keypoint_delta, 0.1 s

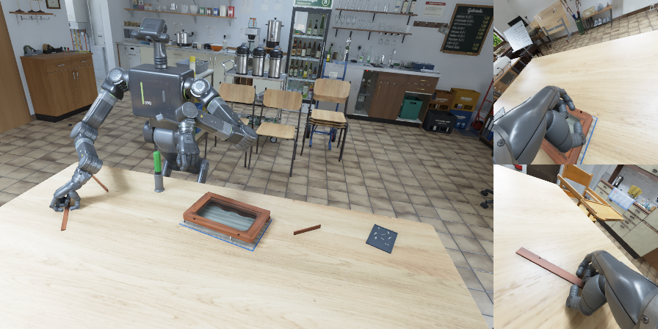R -690 783 1005, 3 98 -18, -92 -4 -39, 10, tips 17 29 105, 18 65 106, 6 43 72, -10 40 64, -22 39 58. L -217 553 1020, -18 98 -7, -43 -1 91, 14, tips 17 -27 106, 18 -68 107, 6 -44 74, -10 -40 66, -21 -39 59. Base. Camera 779, 3 45 89, 100 -7 0

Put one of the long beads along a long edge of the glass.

R500502500492499496506500503t501505498i501495499m500500497r500500497l501500498 L500500500498500503502500495t500500500i500500500m500500500r500500499l500500500 B500500500
